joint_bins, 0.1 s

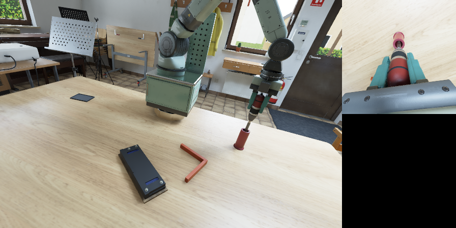R joints -72 32 1 110 -2 38 90, 137 403 212, 1 0 -100, 28 96 0, 35. Camera 804 250 458, -84 -25 -49, -35 93 12

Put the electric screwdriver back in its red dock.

128 134 128 128 128 122 128 67
